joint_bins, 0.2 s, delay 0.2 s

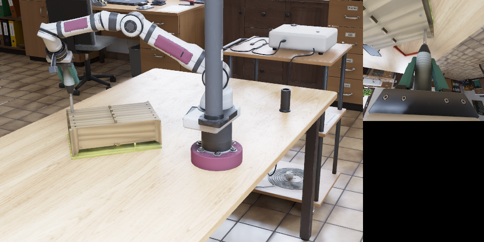R joints -20 53 49 -65 96 68, 553 55 980, 20 -54 -82, 94 34 0, 36. Camera -715 1460 1517, 47 -81 -35, -87 -49 -2

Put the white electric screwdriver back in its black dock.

130 116 142 129 126 130 85
